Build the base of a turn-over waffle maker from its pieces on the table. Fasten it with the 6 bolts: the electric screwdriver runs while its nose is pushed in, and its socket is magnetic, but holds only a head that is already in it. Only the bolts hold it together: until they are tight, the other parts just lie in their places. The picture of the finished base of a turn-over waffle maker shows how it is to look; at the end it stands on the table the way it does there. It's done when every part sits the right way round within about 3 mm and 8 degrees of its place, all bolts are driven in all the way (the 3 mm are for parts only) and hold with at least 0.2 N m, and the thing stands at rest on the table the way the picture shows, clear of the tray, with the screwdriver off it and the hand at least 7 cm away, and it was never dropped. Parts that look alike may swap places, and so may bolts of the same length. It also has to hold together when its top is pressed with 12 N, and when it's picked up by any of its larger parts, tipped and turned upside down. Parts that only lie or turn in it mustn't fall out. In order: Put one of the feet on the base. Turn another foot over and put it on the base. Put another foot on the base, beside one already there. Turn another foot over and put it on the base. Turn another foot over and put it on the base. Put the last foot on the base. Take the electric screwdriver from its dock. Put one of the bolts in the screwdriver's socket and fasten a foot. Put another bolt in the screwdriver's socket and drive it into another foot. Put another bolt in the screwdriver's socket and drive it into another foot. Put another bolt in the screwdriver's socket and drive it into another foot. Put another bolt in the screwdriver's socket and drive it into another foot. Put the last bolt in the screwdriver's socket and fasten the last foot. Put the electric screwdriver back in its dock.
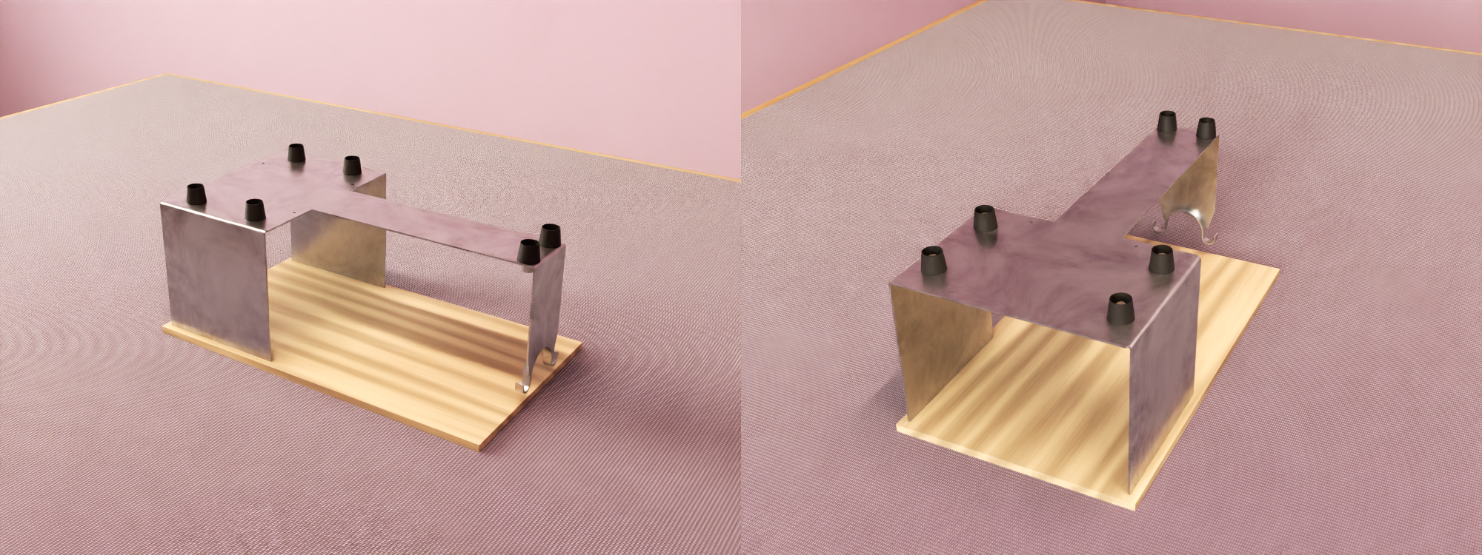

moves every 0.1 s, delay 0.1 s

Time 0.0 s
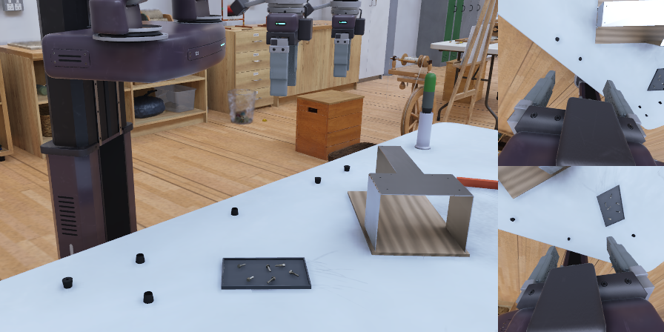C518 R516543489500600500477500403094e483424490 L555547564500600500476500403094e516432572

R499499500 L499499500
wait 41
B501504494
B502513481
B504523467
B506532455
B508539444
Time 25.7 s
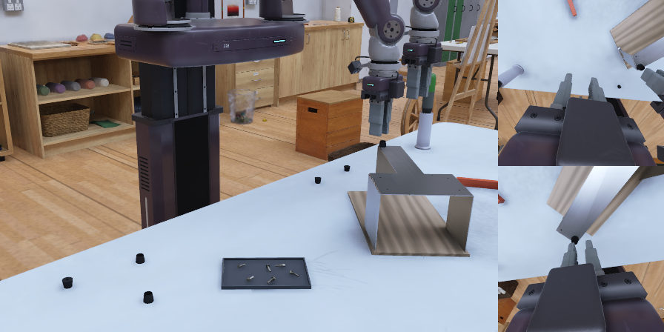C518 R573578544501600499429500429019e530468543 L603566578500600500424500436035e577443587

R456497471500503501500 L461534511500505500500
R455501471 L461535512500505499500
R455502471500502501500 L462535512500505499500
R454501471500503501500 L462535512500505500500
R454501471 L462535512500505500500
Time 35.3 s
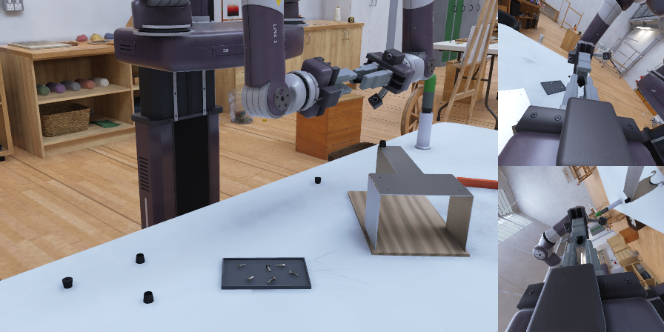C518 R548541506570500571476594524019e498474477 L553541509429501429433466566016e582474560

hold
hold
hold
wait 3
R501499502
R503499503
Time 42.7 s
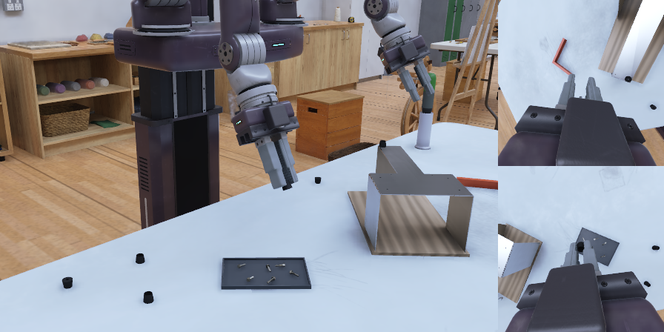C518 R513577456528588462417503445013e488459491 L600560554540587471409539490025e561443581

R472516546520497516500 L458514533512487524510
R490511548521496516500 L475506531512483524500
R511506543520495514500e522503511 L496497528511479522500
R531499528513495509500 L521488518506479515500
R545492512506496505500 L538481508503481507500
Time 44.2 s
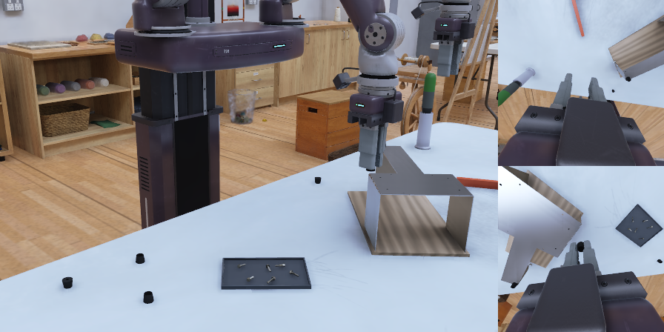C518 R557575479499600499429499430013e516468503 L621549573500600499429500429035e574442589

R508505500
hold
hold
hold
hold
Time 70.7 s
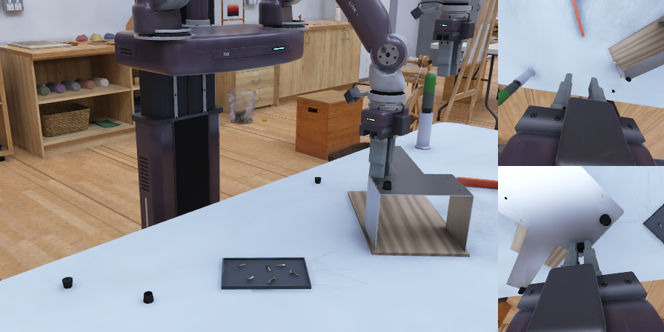C518 R564585494500600499430500429023e520477513 L621549573501600499429500429035e574442589

R499499500
hold
hold
R499495500
R498485501
R496478507500499500512
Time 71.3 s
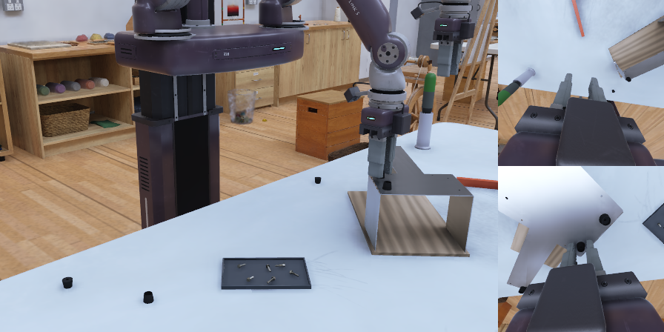C518 R564584494500600499430499429022e520477513 L621549573501600499429500429035e574442589

R491486524500497500500
R488498539500496500500
R486507545500496500500
R485513546501495500500
R485515547501495500500
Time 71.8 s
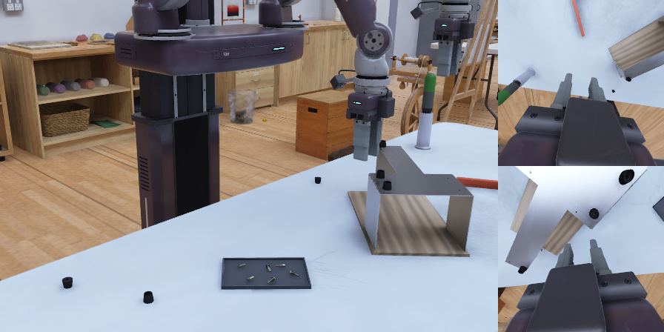C518 R559582511500600499434499425034e518469521 L621549573501600499429500429035e574442589

R485515547500495500500
R485516546500495500500
R486517547501495500500
R486517548501495500500
R485517549501495500500
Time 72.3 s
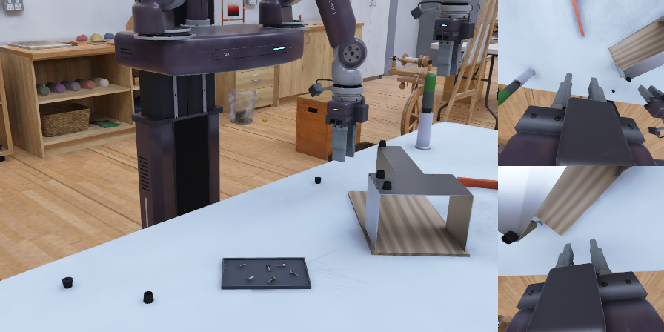C518 R553591537500600499441499419034e519471536 L621549573501600499429500429035e574442588

R485516549501495500500
R485516548501495500500e495514532
R485519547501495500500
R487521541501496500500
R492522526501497500500
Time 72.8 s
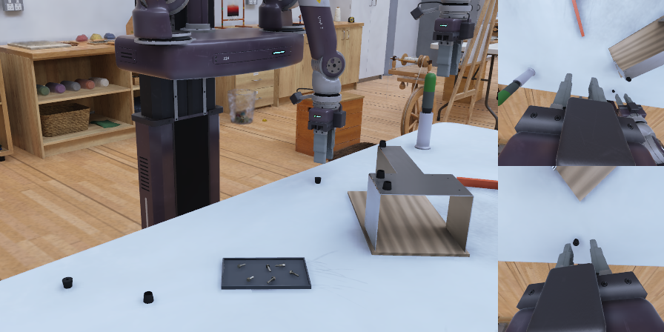C518 R546600562500600499449499414034e518478554 L621549573501600499429500429035e573443589

R495521511
R498512503
hold
hold
R498499500
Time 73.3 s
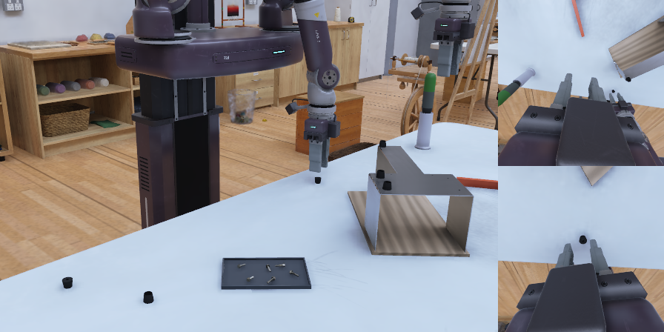C518 R545607567500600500451500413034e519485559 L621549573501600499429500429035e573443589

hold
hold
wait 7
R499500500 L498499500500500500485
R499506499 L491504500500499500500
R498513497 L481510500500498500500
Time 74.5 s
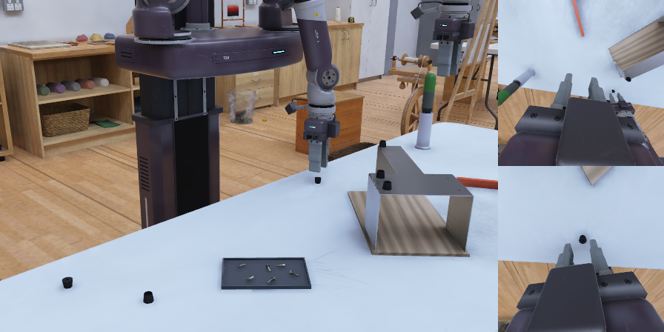C518 R544607567500600500451500413034e519485559 L620549573501600499429500429026e573443589

R498513497 L469516499500497500500
R499509498 L460521499500497500500
R499506499 L456524499500496500500
R499505499 L455525499500496500500
L456525499500496500500
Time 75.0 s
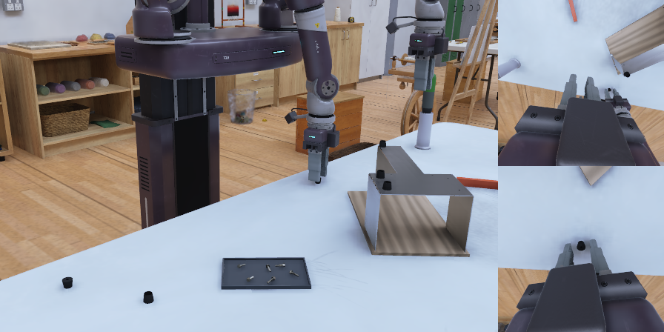C518 R544613566500600500451500413034e520491559 L604559573501600499433500425020e570442586

R499500500500500499466 L457526499500496500500
L461525494497495496500
R498499500500500500500 L468524487494494491500
L492512478489495485500
L520497469485495480500
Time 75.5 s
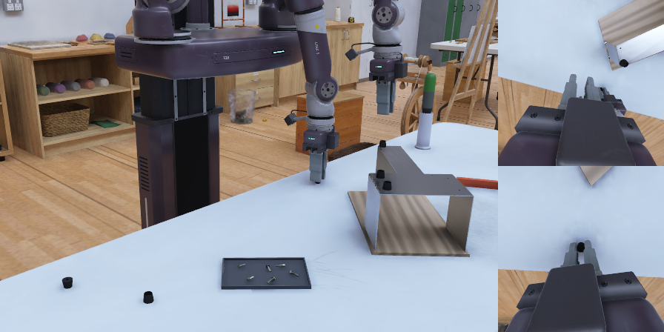C518 R544614566500600500450500413015e520491559 L583574570507600495441501420020e568448579

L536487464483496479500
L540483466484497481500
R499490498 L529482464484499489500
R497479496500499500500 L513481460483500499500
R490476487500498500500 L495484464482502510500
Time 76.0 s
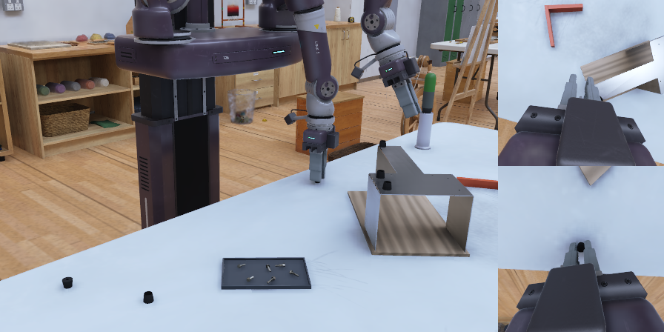C518 R544613566500600500451500413015e520490559 L598569552538588470446495416020e565450577

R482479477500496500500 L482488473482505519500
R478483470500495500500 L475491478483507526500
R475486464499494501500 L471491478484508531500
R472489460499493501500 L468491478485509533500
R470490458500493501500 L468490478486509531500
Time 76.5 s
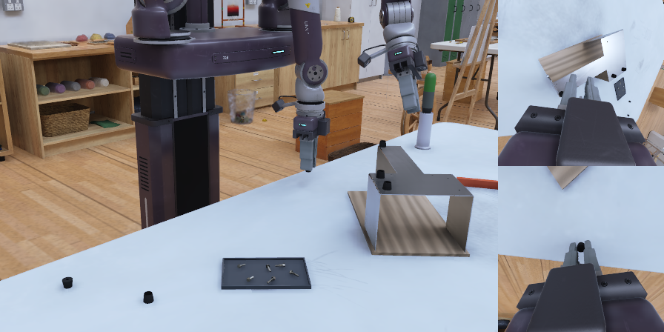C518 R535602553501600500457501410015e516477550 L589562536502581442451450429020e573448578

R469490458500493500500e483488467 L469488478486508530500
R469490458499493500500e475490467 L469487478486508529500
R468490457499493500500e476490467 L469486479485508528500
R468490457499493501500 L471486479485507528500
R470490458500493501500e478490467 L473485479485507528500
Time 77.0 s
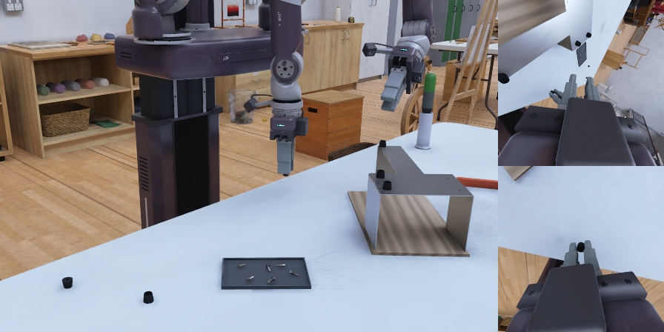C518 R519597531501600500470501405015e506471532 L571556524453552429481415451020e583460575

R470490458500493501500e472492468 L474485480485507528500
R470489457500493500500e468492470 L475486482485506525500
R470489457500493500500e470492471 L480489486488504519500
R475489456499493499500 L488493491492503513500
R481487453495492497500 L495496497
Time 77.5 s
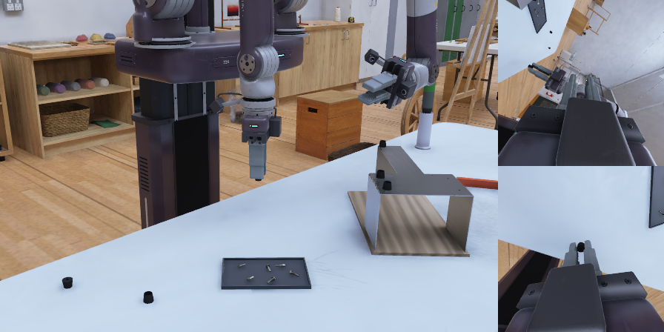C518 R504591508501600500483500402015e492465515 L558549515430506428520406473020e586479565

R490486451491492495500e486488474 L499499500498500502500
R502485450487492492500e491489479
R516483447483491489500
R524482449479492488500
R531481457479492488500
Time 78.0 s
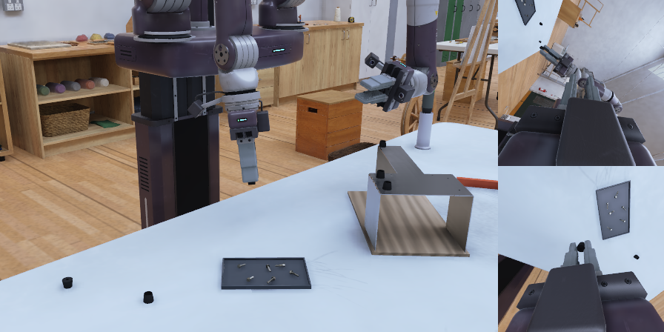C518 R502584482514598483497483401015e483460505 L557549513429499429525406476020e587482563

R538479466481491488500
R539479479488490488500
R532482498501490488500e503493492
R525486512511489487500
R522487520517488486500
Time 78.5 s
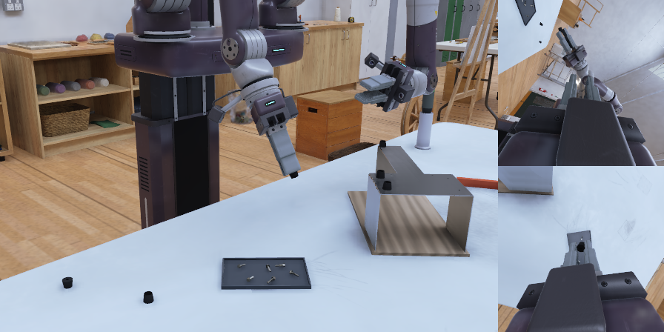C518 R520574468538586466506461408015e483459505 L557548514429499429525406476020e587482563

R523488529524486484500
R525485534529484484500
R523484537530484484500
R522483537529484484500
R521481537527485483500
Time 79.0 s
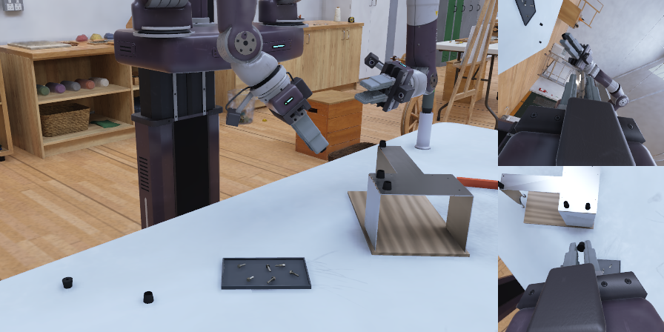C518 R533566482564576514524498403015e486456489 L557548513429499429525406476020e587482563

R521480535526486482500
R521479533525488481500
R521479531524489481500
R520479530524490480500
R518480527522491480500
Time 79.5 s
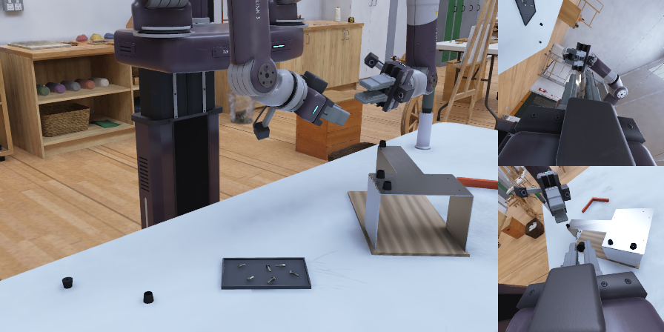C518 R545556500573536558551528418015e492469482 L557548514429500429525406476020e587482563

R514484522518493484500
R509489515513496489500
R504494508507498494500
hold
hold
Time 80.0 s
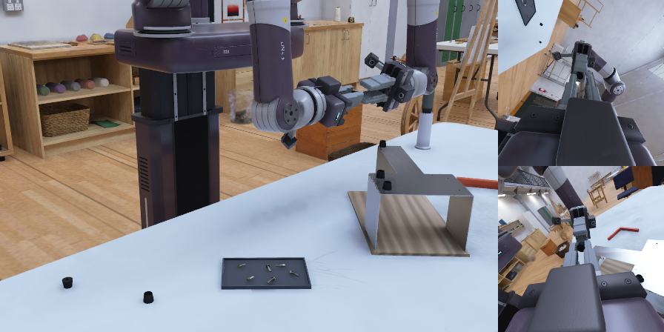C518 R552549510570501571567534434015e500482482 L557548514429499429525406476020e587482563

hold
hold
R499499501
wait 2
L498499499
L496499498
L495499497
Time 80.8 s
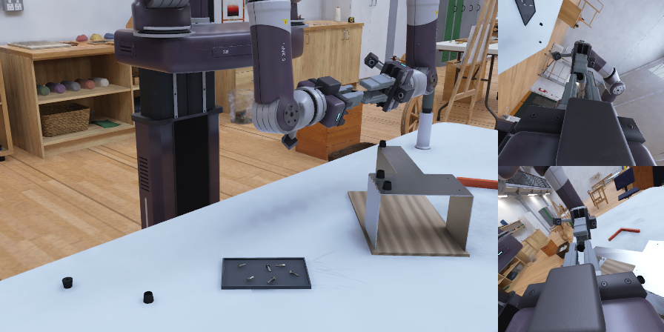C518 R552549510570500571567534434015e500483482 L557548513429499429525406476020e587482562

L495500496
L496500497
L496500497
L495500497
L495500497
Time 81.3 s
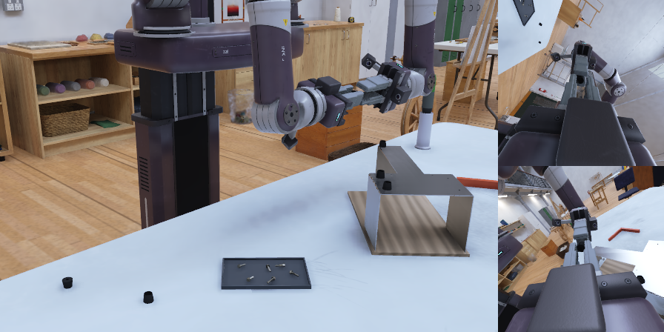C518 R552549510570500571567534434015e500483482 L554549511429499429525406476020e585482560

L496499498
L497499499
L498499499
L498500499
L497500499
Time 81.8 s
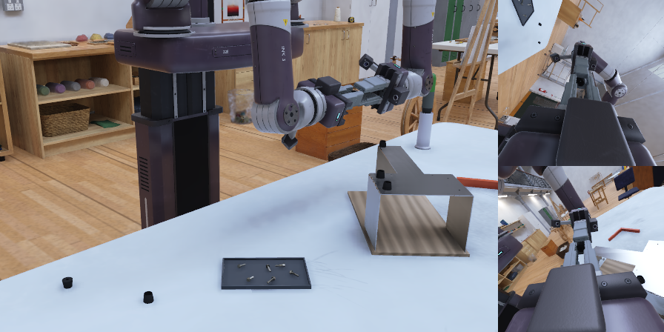C518 R552549510570500571567534434015e500483482 L553549510429499429525406476020e584482559

L497499499
L497498499
hold
R499499501 L499499501
hold
hold
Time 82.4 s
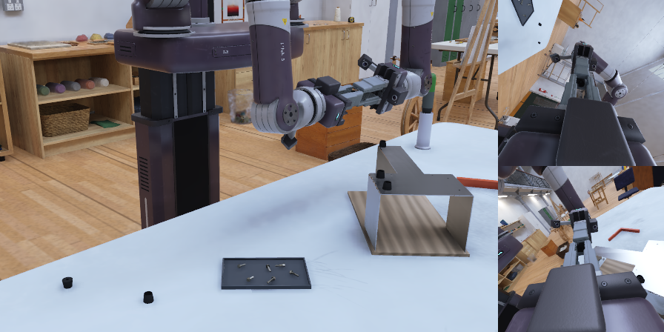C518 R552549509570500571567534434015e500483482 L552549509429500429525406476020e584482558

hold
hold
hold
L499499501500500500481
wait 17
R500499501500500500514
R500499501500500500509
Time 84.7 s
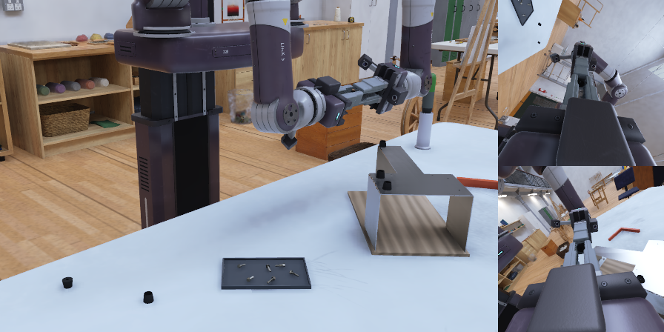C518 R552549510570500571567534434015e500482482 L552549509430499429525406476015e584482558

hold
hold
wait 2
R498499499 L501499502
R491500492499501501500 L507500508500500499500
R483502484497501503500 L516502516502499496500
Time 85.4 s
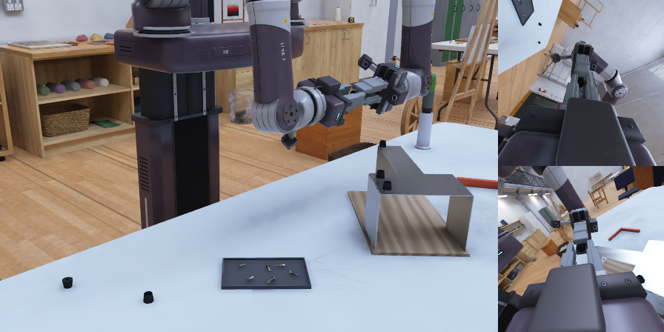C518 R552549509570500571567534434024e500482481 L553549510429499429525406476015e584482559

R477509476489503509500 L525507521506497488500
R475516471482506515500 L530513522511495480500
R475519470478509519500 L532517521514494475500
R476519470476510520500 L532518519515494473500
R477519470476510520500 L532518519515494472500
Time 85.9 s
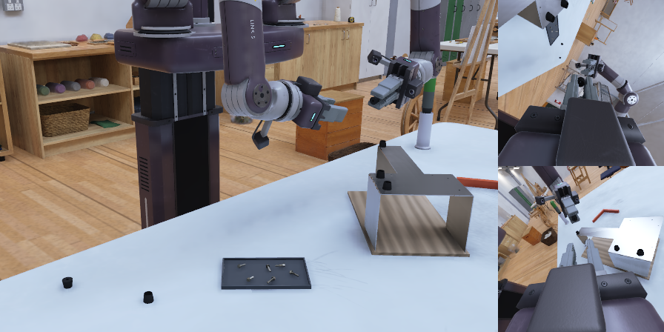C518 R541555496573530561554530421024e488472478 L566554519438526426503407464015e589472570

R478519469476511519500 L532518519515494472500
R477519468475513518500 L533517519515493472500
R476517467474513518500 L535516519515493471500
R475516467472514517500 L536515520514493470500
R474515467471515516500 L535514521514493470500
